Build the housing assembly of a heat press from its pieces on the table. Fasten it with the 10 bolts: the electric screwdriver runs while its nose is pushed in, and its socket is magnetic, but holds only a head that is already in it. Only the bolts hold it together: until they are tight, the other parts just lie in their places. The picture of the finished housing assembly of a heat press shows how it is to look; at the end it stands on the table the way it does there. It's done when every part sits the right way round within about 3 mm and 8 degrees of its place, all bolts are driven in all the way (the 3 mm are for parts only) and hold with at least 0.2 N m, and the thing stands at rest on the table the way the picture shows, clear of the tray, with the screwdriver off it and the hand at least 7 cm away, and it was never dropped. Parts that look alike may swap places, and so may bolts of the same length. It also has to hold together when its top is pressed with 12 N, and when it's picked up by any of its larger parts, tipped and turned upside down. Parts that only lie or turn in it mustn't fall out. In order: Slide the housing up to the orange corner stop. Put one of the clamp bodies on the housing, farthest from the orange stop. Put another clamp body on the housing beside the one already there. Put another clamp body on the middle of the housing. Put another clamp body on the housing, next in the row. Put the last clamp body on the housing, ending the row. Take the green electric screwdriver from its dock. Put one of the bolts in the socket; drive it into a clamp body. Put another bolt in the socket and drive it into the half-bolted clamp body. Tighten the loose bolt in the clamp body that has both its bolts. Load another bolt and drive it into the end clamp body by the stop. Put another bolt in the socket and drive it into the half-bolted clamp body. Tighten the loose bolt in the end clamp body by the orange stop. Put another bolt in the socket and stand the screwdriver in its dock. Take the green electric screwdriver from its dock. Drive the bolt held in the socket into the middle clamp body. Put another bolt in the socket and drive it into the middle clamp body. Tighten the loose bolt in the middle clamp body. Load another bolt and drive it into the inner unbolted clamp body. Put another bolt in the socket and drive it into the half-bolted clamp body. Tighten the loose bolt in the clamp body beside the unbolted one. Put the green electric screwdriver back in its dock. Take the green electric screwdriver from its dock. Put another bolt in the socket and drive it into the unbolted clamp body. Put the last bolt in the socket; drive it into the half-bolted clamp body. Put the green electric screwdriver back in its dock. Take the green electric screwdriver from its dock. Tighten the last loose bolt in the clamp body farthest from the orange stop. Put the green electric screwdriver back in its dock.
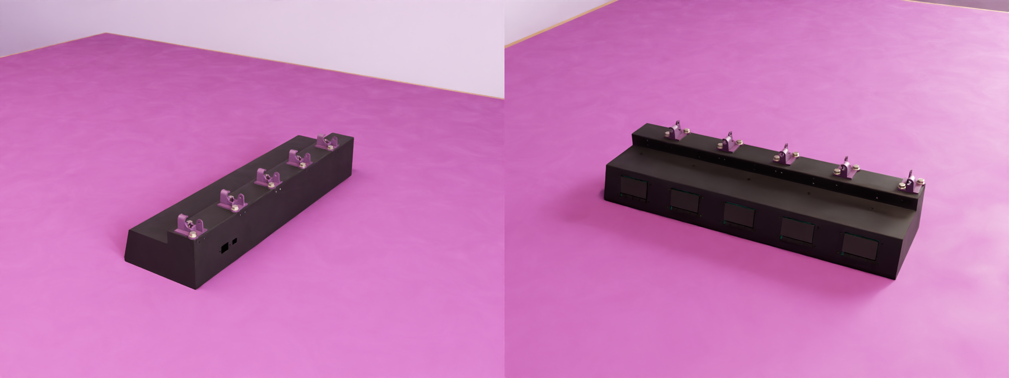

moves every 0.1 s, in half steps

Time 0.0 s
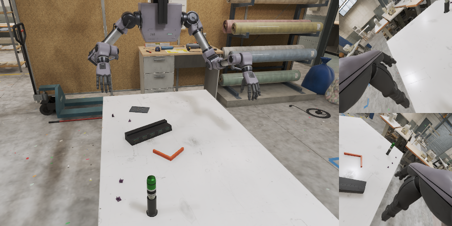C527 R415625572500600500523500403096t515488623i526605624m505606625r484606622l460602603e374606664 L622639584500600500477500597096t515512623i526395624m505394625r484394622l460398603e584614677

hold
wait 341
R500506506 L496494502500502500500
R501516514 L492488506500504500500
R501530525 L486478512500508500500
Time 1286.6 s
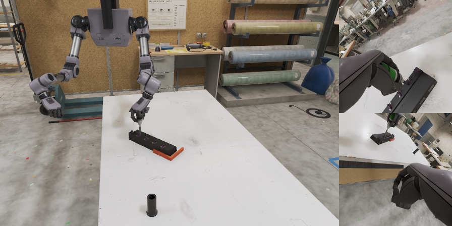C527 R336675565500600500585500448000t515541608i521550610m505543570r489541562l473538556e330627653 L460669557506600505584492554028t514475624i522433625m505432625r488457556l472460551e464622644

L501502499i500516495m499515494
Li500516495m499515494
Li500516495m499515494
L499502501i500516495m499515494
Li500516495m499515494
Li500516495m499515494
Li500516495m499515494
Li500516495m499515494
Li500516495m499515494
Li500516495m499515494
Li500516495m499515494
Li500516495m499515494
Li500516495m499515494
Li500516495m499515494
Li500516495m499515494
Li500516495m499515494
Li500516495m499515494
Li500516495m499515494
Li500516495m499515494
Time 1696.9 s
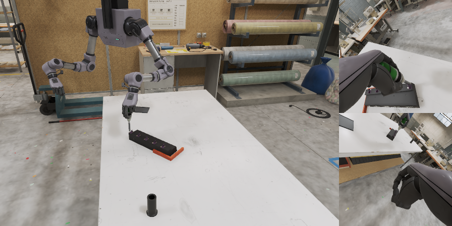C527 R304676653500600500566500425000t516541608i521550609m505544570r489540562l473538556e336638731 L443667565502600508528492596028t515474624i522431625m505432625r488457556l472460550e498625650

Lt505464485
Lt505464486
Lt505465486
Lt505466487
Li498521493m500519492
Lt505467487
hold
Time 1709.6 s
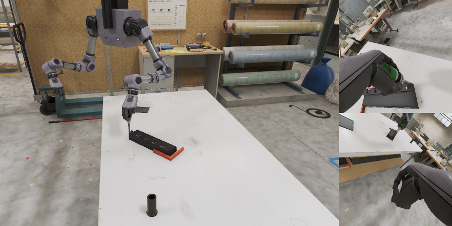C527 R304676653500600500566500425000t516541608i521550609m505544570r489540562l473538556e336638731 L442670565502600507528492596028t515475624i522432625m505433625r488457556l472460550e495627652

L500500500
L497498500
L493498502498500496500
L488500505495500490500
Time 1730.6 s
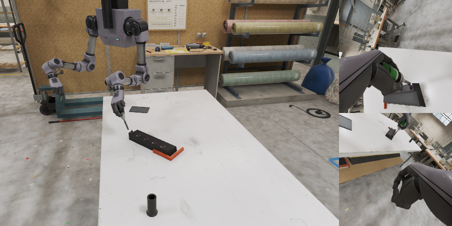C527 R304675653500600500564500423000t516541608i521550609m505544570r489540562l473538556e335638732 L431667570537592490527499596028t515475624i522432625m505432625r488457556l472460550e454641668

R480490495500524500500 L514466470500498506500i499520493
R474488496500532500500 L518458459502498507500i499520493
R470486497500534500500 L517454451503498508500i499520493
R469484496500536500500 L517456448505496510500i499520493
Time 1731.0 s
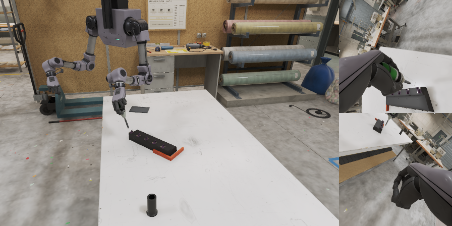C527 R298673653500600500546500411000t516541608i521550609m505544570r489540562l473538556e333638735 L435659562532594492525499597028t515475624i522432625m505432625r488457556l472460550e461640656

R468484493499538501500 L519464449505496510500i499520493
R470484494499538501500 L520474445505496510500i499520493
R467486497500538500500 L524482438503496511500i499520493
R467484497500538500500 L525490434503496511500i499520493
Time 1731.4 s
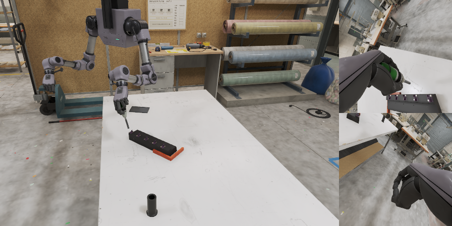C527 R291670652500600500519500402000t516541608i521550609m505544570r489540562l473538556e332637737 L439654550525597497522497597028t515475624i522432625m505432625r488457556l472460550e470634641

R469484499500538500500 L528494436503496511500i499520493
R469484499500536500500 L528496439505496512500i499520493
R467484500499536501500 L526496435505496512500i499520493
R467484497499536501500 L525496434503496511500i499520493
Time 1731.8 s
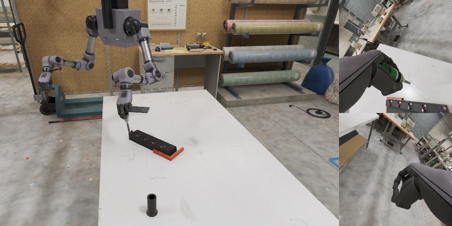C527 R284666652500600500491500400000t516541608i521550609m505544570r489540562l473538556e332637738 L444654536516599502520495598028t515475624i522432625m505432625r488457556l472460550e476627629

R467484495501538501500 L524494435503496511500i499520493
R467484495501538501500 L525490436503496511500i499520493
R470484494500538500500 L525486434502496513500i499520493
R472484499500536500500 L525484436503496511500i499520493
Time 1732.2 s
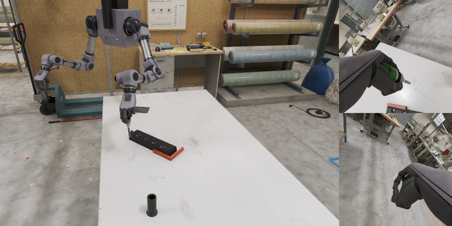C527 R277663651500600500464500407000t516541608i521550609m505544570r489540562l473538556e333638734 L449652522507600505517493598028t515475624i522432625m505432625r488457556l472460550e477620619

R473484497500532500500 L523484445502496510500i499520493
R479486497501526501500 L518486457502498507500i499520493
R486490498501518501500 L513492471502498504500i499520493
R493494499500510500500 L509494484500498503500i499520493
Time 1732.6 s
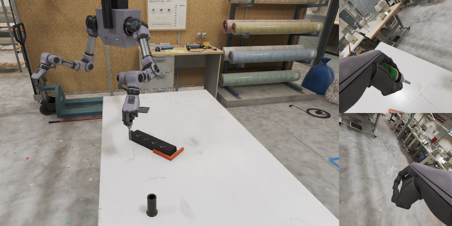C527 R273660651500600500446500416000t516541608i521550609m505544570r489540562l473538556e333638730 L453650513501600508516492598028t515475624i522432625m505432625r488457556l472460550e474614611

Li499520493
L501498499i499520493
Li499520493
Li499520493
Li499520493
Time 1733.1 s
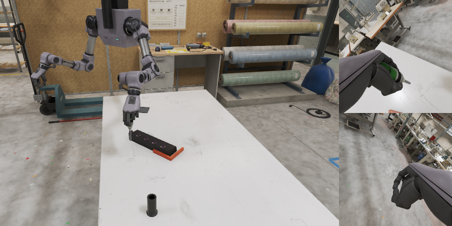C527 R272659651500600500445500417000t516541608i521550609m505544570r489540562l473538556e333638730 L453650512501600508515492599028t515475624i522432625m505432625r488457556l472460550e474614611

Li499520493
Li499520493m499517493 B501501500
Li499520493 B504505500
Li499520493 B510511501
Li499520493 B517519502
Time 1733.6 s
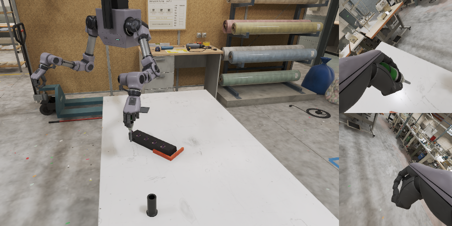C527 R273659647500600500445500417000t516541608i521550609m505544570r489540562l473538556e334638727 L455650509501600508515492599028t515475624i522432625m505432625r488457556l472460550e475614608

Li499519493 B524527502
Li499519493 B530534502
Li499519493 B535540503
B539545504
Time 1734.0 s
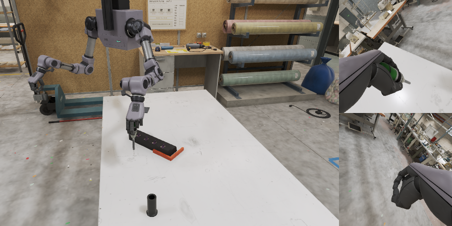C527 R279659626500600500445500416000t516541608i521550609m505544570r489540562l473538556e339638709 L462650489501600508514492599028t515475624i522432625m505432625r488457556l472460550e481614591

Lt505465486i499520493m499518492 B543549504
Li499520493 B545551504
Li499520493 B544550504
B544550504
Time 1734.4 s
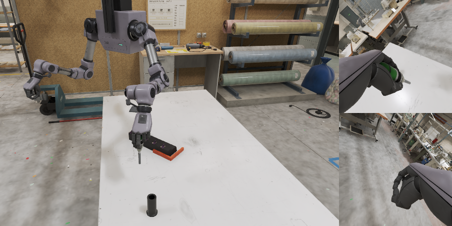C527 R288659596500600500447500416000t516541608i521550609m505544570r489540562l473538556e346638680 L472650461500600508513492599028t515475624i522432625m505432625r488457556l472460550e490614564

B542548503
B540546503
B538543503
B533537503
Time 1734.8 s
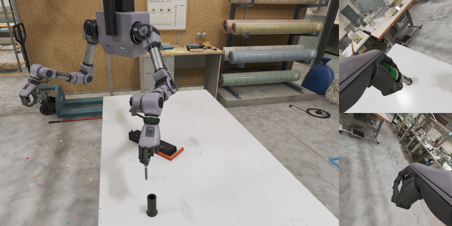C527 R296659569501600500447500415000t516541608i521550609m505544570r489540562l473538556e354638654 L482650436500600508512492599028t515475624i522432625m505432625r488457556l472460550e498614539

Li499520493 B527531503
Li499520493 B521524502
Li499520493 B514516501
Li499520493 B507508501
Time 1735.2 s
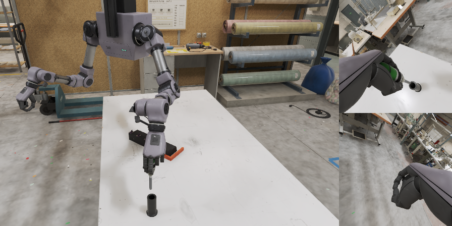C527 R300659556500600500448500415000t516541608i521550609m505544570r489540562l473538556e358638639 L486649425500600508512492599028t515475624i522432625m505432625r488457556l472460550e503614525

Li499520493
Li499520493
Li499520493
Li499520493
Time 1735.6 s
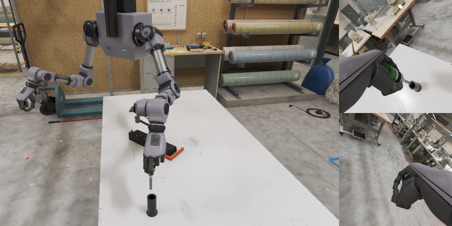C527 R300659557500600500448500415000t516541608i521550609m505544570r489540562l473538556e358638638 L486650425500600508512492599028t515475624i522432625m505432625r488457556l472460550e503614525

Li499520493
Li499520493
Li499520493
Li499520493
Li499520493
Li499520493
Li499520493
Li499520493
Li499520493
Li499520493
Lt504465486i499520493
Li499520493
Li499520493
Li499520493
Li499520493
Li499520493
Li499520493
Li499520493
Li499520493
Li499520493
Li499520493
Li499520493
Li499520493
Li499520493
Li499520493
L501506499i499520493
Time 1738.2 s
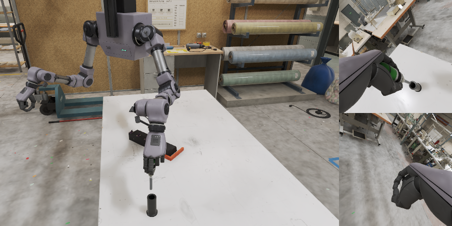C527 R300659557500600500448500415000t516541608i521550609m505544570r489540562l473538556e358638638 L486650425500600508512492599028t515475624i522432625m505432625r488457556l472460550e503614524

L503518497i499520493
L503534497501500499500i499520493
L501546499i499520493
L499550499501500499500i499520493
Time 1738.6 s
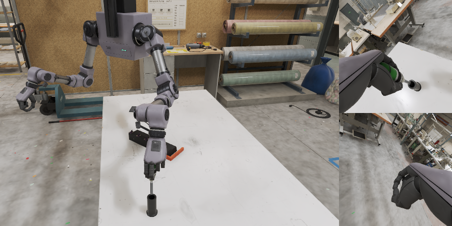C527 R300659557500600500448500415000t516541608i521550609m505544570r489540562l473538556e358638638 L487657425501600509512491599028t515475624i522432625m505432625r488457556l472460550e501615525

L500550500i499520493
L501548499i499520493
L501548499i499520493
L501544499i499520493
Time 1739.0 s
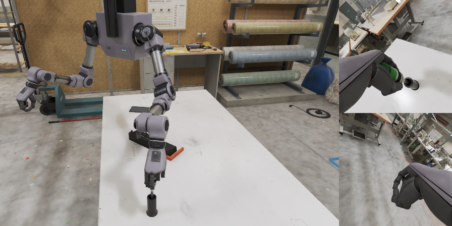C527 R300659557500600500448500415000t516541608i521550609m505544570r489540562l473538556e358638638 L487668425501600509511491599028t515475624i522432625m505432625r488457556l472460550e497616525

L497544497i499520493
L496536499i499520493
L497524500i499520493
L500510500i499520493
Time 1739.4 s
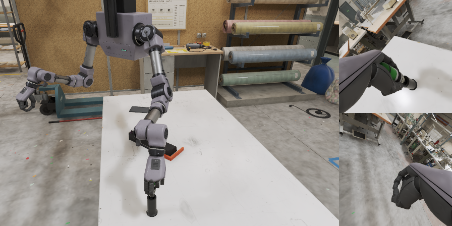C527 R300659557500600500448500415000t516541608i521550609m505544570r489540562l473538556e358638638 L487677425501600509511491599028t515475624i522432625m505432625r488457556l472460550e494617525

Li499520493
L501498499i499520493
Li499520493
Li499520493
Li499520493
Li499520493
Li499520493
Li499520493
Li499520493
Li499520493
Li499520493
Li499520493
Li499520493
Li499520493
Li499520493
Li499520493
Li499520494
L500500500i499520494
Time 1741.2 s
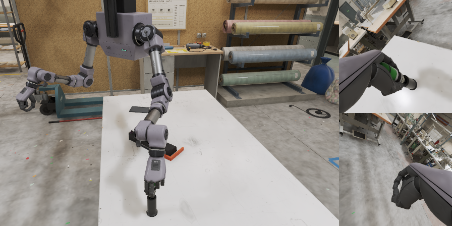C527 R300659557500600500448500415000t516541608i521550609m505544570r489540562l473538556e358638638 L487677425501600509511491599028t515475624i522432625m505432625r488457556l472460550e494617525

L500502500i499520493
L501506501i499520493m499518492
L501506501t505466487i499519493m499518492
L501506501i499519494m499518492
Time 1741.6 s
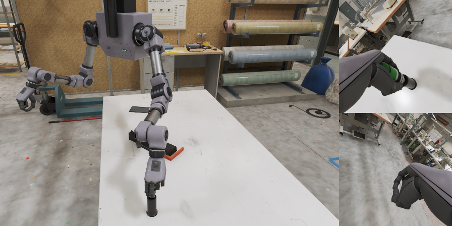C527 R300659557500600500448500415000t516541608i521550609m505544570r489540562l473538556e358638638 L487679425501600509511491599028t515475624i522432625m505432625r488457556l472460550e494618525

L500506500i499519494
L499504499t504466487i499519494m499518492
L499502499i499519494m499518492
L500502497i499519494
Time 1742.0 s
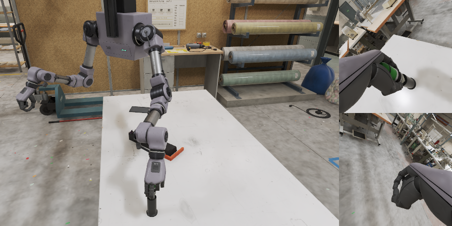C527 R300659557500600500448500415000t516541608i521550609m505544570r489540562l473538556e358638638 L487680425501600509511491599028t515475624i522431625m505432625r488457556l472460550e493618525

L501504499i499519494
L501504499i499519494
L501504499i499519494m499517492
L500506497i499519494m499517492
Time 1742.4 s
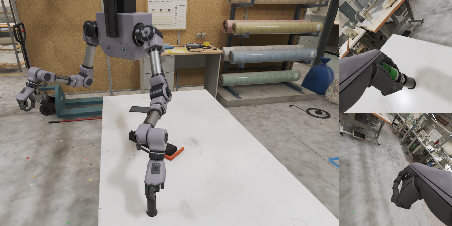C527 R300659557500600500448500415000t516541608i521550609m505544570r489540562l473538556e358638638 L487681425501600509511491599028t515475624i522431625m505432625r488457556l472460550e492617525

L500506497i499519494m499517492
L501498499t504464486i499520493m499518492
Lt504463485i499520493
L501498499i499520493
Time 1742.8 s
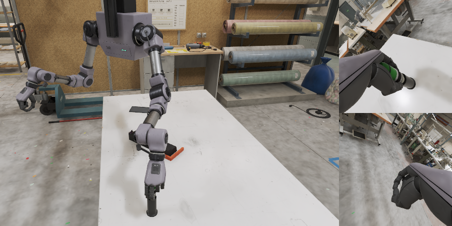C527 R300659557500600500448500415000t516541608i521550609m505544570r489540562l473538556e358638638 L487682425501600509511491599028t515475624i522432625m505433625r488457556l472460550e492617525

Li499520493
Li499520493
Li499520493
Lt504464486i499520493
Lt504465486i499520493m499518492
Li499519493m499518492
L501500499t503476493i500513497m499512496
Lt501494499i500503499m500503499
Lt500501500i500499500m500499500
hold
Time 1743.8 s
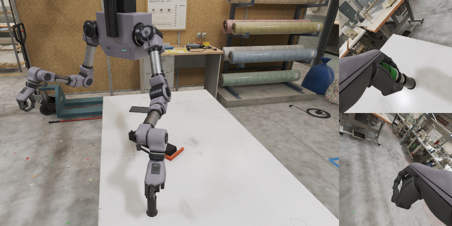C527 R300659557500600500448500415000t516541608i521550609m505544570r489540562l473538556e358638638 L487682425501600509511491599031t516477624i523430625m505431626r488457556l472460550e492617525

Li500499500m500499500
Lt500500499
Lt500503500i500497500m500497500
Lt500507500i501492500m500492499r500502503l500501503
Lt499511500i501490500m500490499r500501504l500501504
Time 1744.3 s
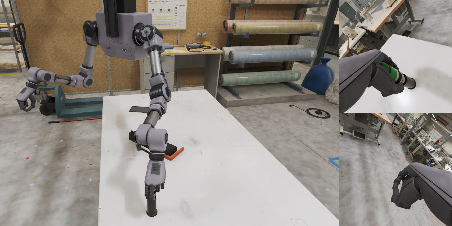C527 R300659557500600500448500415000t516541608i521550609m505544570r489540562l473538556e358638638 L487682425501600509511491599039t515481624i523426625m505427625r488457557l472460551e492617525

Lt499513500i501489500m500489500r500502509l500501504
Lt499514499i501491500m500491500l500501505
Lt500506500r500501506l500501504
Lt501500500i500499500l500501504
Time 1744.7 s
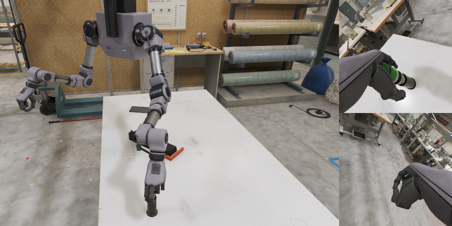C527 R300659557500600500448500415000t516541608i521550609m505544570r489540562l473538556e358638638 L487682425501600509511491599066t514495624i524414625m505415625r489460565l473462557e492617525

Lt501497501r500500501
L500498500t500497500
L499492501t500498500
L499484501
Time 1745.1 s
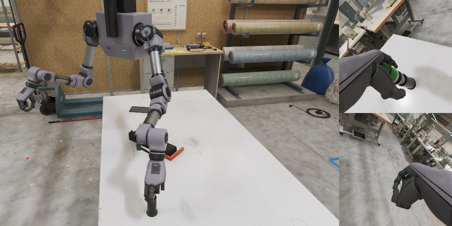C527 R300659557500600500448500415000t516541608i521550609m505544570r489540562l473538556e358638638 L487681425501600509511491599062t515492624i524415625m505415625r489460566l473462559e493618525

L499470499
L499456499
L499442501
L499432501
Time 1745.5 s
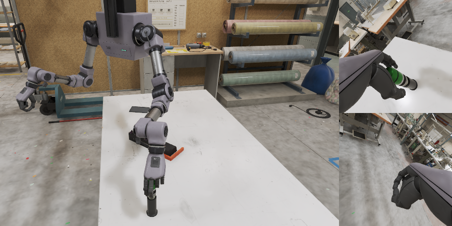C527 R300659557501600500448500415000t516541608i521550609m505544570r489540562l473538556e358638638 L486672425502600509511491599062t515492624i524415625m505414625r489460566l473462559e496618526

L501426499
L503428497
L504434498
L504444498
